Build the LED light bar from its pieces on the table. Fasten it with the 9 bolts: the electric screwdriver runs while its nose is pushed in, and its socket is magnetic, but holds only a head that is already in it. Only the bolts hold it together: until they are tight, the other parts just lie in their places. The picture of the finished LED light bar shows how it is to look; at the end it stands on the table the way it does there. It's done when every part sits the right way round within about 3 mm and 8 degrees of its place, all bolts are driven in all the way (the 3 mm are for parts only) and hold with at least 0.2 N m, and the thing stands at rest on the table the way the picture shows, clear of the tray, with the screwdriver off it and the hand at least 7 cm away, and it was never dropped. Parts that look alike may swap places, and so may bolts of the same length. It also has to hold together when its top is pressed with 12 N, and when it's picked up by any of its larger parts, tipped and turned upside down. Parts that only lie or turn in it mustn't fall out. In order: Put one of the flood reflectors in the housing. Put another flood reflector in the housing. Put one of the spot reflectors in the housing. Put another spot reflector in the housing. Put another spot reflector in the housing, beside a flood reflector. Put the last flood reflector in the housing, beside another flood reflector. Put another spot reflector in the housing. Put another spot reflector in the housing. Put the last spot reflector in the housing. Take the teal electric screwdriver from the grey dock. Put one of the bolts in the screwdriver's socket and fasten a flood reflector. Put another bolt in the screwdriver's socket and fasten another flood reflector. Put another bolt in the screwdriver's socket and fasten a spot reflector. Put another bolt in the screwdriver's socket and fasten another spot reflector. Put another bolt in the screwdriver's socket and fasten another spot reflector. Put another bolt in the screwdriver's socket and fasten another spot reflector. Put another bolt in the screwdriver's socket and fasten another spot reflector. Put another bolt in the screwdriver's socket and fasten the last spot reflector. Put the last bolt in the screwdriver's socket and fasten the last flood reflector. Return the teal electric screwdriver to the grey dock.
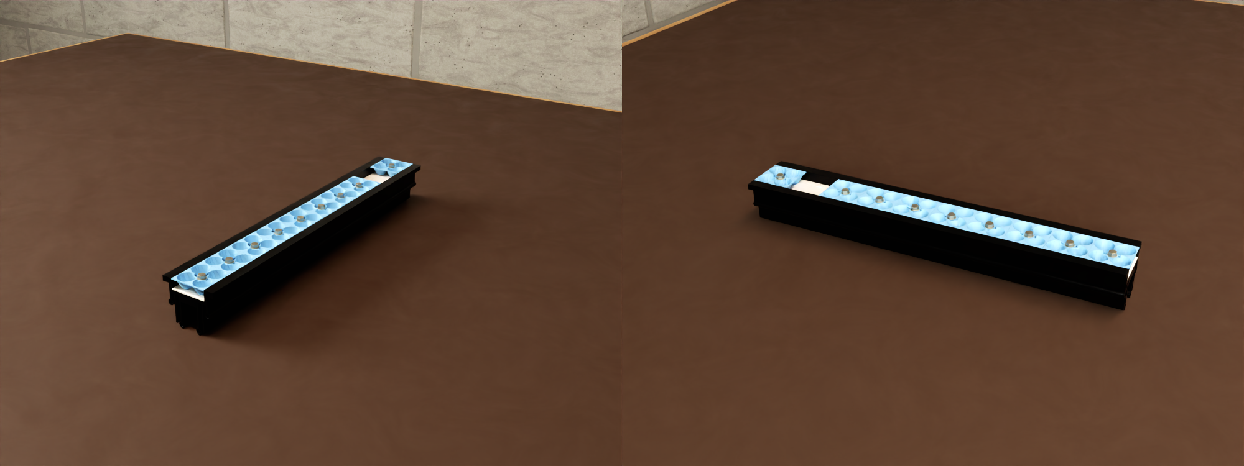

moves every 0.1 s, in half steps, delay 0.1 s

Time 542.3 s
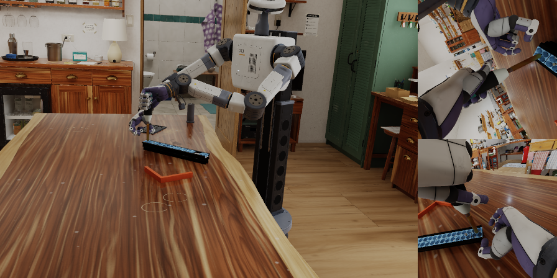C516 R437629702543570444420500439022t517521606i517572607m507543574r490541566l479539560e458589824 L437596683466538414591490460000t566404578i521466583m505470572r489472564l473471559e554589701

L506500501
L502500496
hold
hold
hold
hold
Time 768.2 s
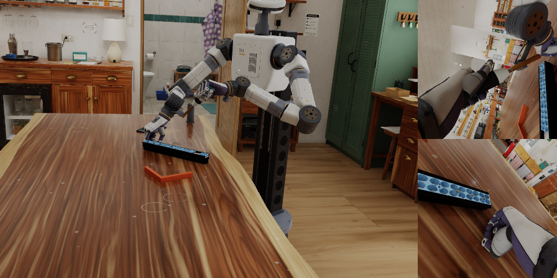C516 R446645714501600500413501450000t518540604i519554605m506543568r490540561l479540555e468595810 L494586689451554431582556486000t567405578i521468580m506474565r489475557l473473552e611600693

Ri500500501l500500498
R500504500t500501500i500499500m500501498r499501498
Rt500501500i500499500l500501499
Rt500503499i500497500
Rt500504499m500501499r500501499l500501499
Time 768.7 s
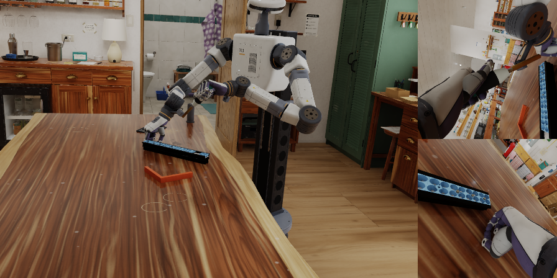C516 R446645714501600500413500450000t518540604i519554605m506544565r490541558l479540553e468595810 L494586689451554431582556486000t567405578i521468580m506474565r489475557l473473552e611600693

Rm500501498
R501504502t501505498i501496499r500501499l500501499
Rr500501499
hold
Rr500501499
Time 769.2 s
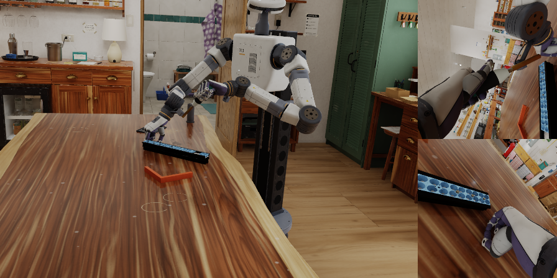C516 R446644714501600499413500450000t518540605i520553606m506545563r490542557l478542551e468595810 L494586689451554431582556486000t567405578i521468580m506474565r489475557l473473552e611600693

hold
hold
Re581570489
hold
Ri500495498
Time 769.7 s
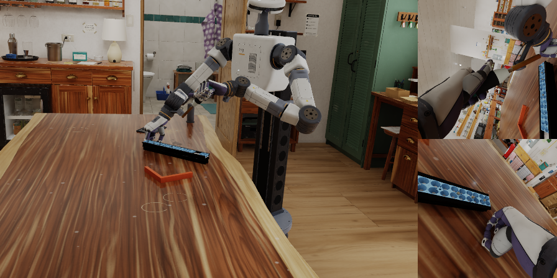C516 R447644713502600499413501450000t518540605i520553607m506545563r490543556l478542551e478604809 L494586689451554431582556486000t567405578i521468580m506474565r489475557l473473552e611600693

Rt500505498
hold
hold
hold
Ri501496497
hold
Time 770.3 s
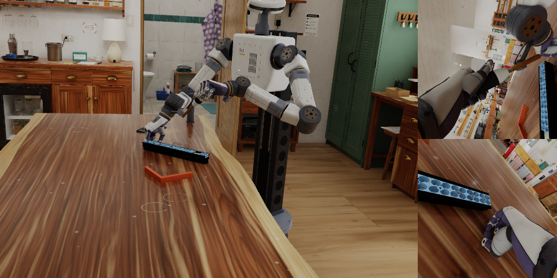C516 R447644713501600499413500450000t518540605i519553607m506545563r490543556l478542551e478604809 L494586689451554431582556486000t567405578i521468580m506474565r489475557l473473552e611600693

hold
hold
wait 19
R498504501
R497500502
R497492502502496499500i501495497
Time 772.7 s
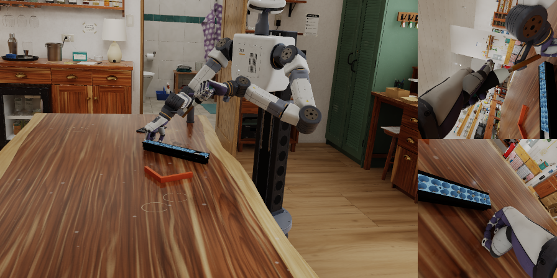C516 R447644713501600499413500450000t518540605i519553607m506545563r490543556l478542551e478604809 L494586689451554431582556486000t567405578i521468580m506474565r489475557l473473552e611600693

R498482504500490500500
R500466507500474500500
R500454514500454500500
R497458520500440500500
R498476518500434500500
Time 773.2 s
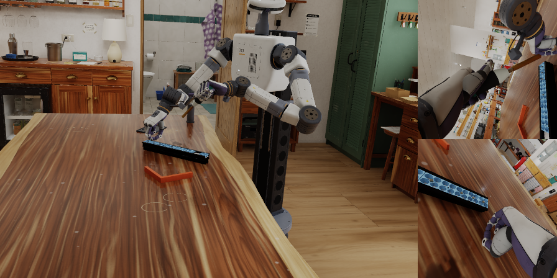C516 R446637716501600500428501431000t518541605i519553607m506545563r490543556l478542551e474603813 L494586689451554431582556485000t567405578i521468580m506474565r489475557l473473552e611600693

R497492517500434500500
R497498517499434498500
R497502517499434498500
R499502516499434498500
R497502517500434500500
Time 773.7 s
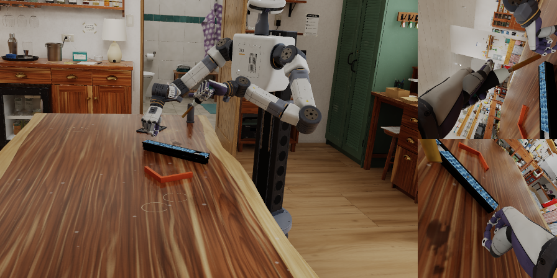C516 R446635720501600500478500402000t518541605i519553607m506545563r490543556l478542551e465597823 L494586689451554431582556486000t567405578i521468580m506474565r489475557l473473552e611600693

R497502517500434500500
R498504518499434498500
R498506518499434498500t500504498
R497514517499436498500
R498526514500440500500
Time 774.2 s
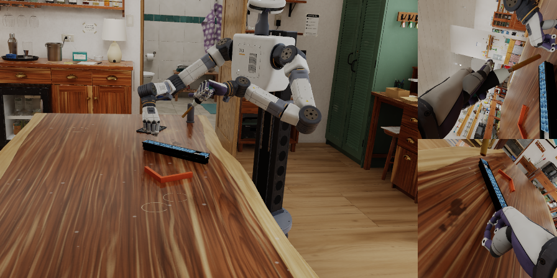C516 R445636724501600500536499407000t518541605i519553607m506545563r490543556l478542551e460592823 L494586689451554431582556486000t567405578i521468580m506474565r489475557l473473552e611600693

R499532513500450500500
R499526508500466500500
R499514506500482500500
hold
R498500501
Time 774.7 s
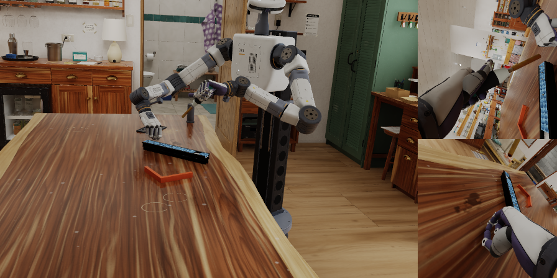C516 R445642727501600499564499423000t518541605i519553607m506545563r490543556l478542551e461590816 L494586689451554431582556486000t567405578i521468580m506474565r489475557l473473552e611600693

hold
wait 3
R500502500
R500506500
R500508500
R500506500
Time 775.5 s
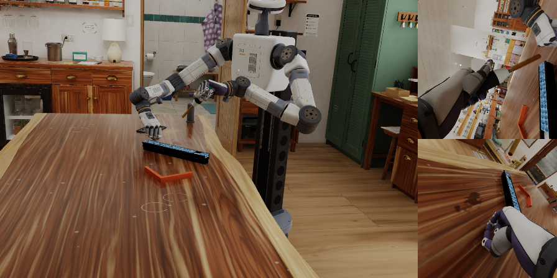C516 R444643727501600499564499423000t518541605i519553607m506545563r490543556l478542551e461590816 L494586689451554431582556486000t567405578i521468580m506474565r489475557l473473552e611600693

R500506500
R498506501
R498508501
R500506500
R500500500
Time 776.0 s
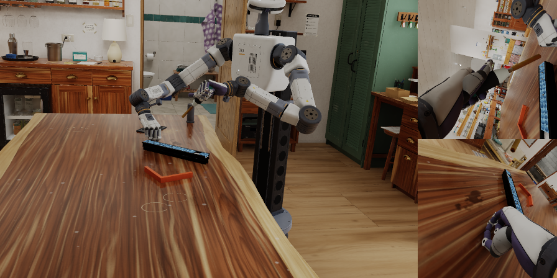C516 R444644727501600499564499423000t518541605i519553607m506545563r490543556l478542551e461590816 L494586689451554431582556486000t567405578i521468580m506474565r489475557l473473552e611600693

hold
hold
hold
hold
hold
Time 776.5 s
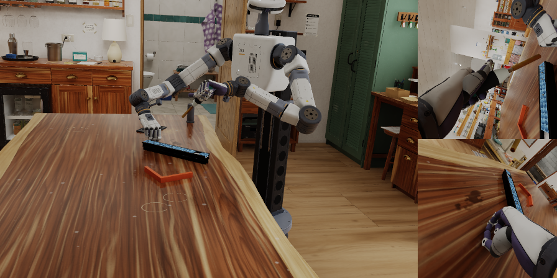C516 R444644726501600499564499423000t518541605i519553607m506545563r490543556l478542551e461590816 L494586689451554431582556486000t567405578i521468580m506474565r489475557l473473552e611600693

hold
Rt500502500i500498499
Rt500499500i500501500
Rt500498500i500502500
hold
Ri500502500m500499502r500499501l500499501
Rt500498500i500503500r500499502
Rt500497500i499504500
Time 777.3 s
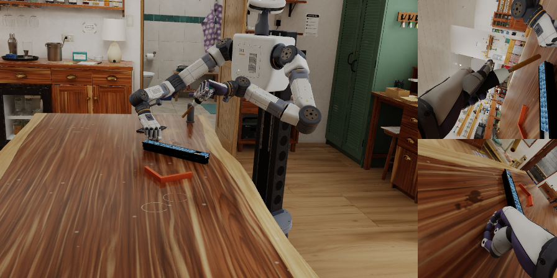C516 R444644727501600499564499423000t518539605i519555607m506545564r490542557l478542552e461590816 L494586689451554431582556486000t567405578i521468580m506474565r489475557l473473552e611600693

Rm500500501l500500501
Ri499502501m500500503r500500502l500500502
hold
hold
Rr500500501
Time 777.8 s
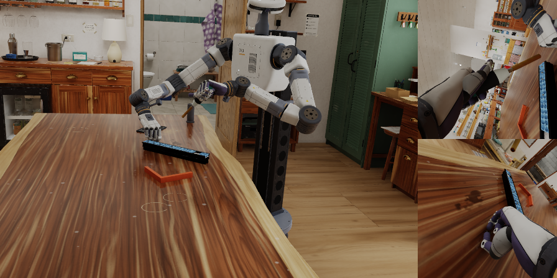C516 R444644727501600499564499423001t518536605i518559607m506544567r490542560l478541554e461590816 L494586689451554431582556486000t567405578i521468580m506474565r489475557l473473552e611600693

R501494502l501499501
R501486502
R500478500t500499501m500500502r500500502l501499502
R502474499l501499503
R502480499m500501503r500500502
